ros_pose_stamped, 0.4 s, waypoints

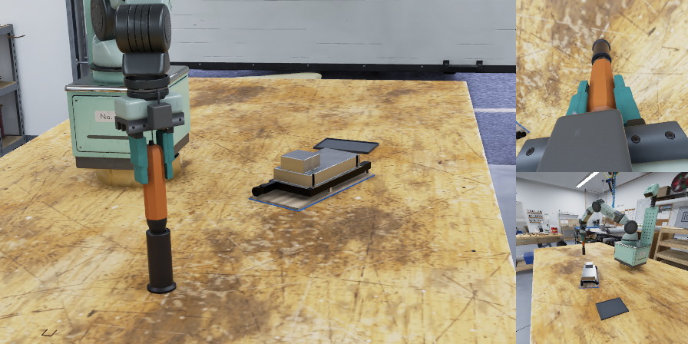R 238 -579 197, 1 -1 -100, -71 -71 0, 32. Camera 637 -1728 570, -19 94 -30, 98 19 -2
pose: {position: {x: 0.2378, y: -0.5794, z: 0.1967}, orientation: {x: 0.924, y: -0.383, z: 0.007, w: 0.004}}
gripper: {position: 0.0323}

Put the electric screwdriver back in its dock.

pose: {position: {x: 0.2371, y: -0.5788, z: 0.1967}, orientation: {x: 0.924, y: -0.383, z: 0.003, w: 0.003}}
gripper: {position: 0.0563}
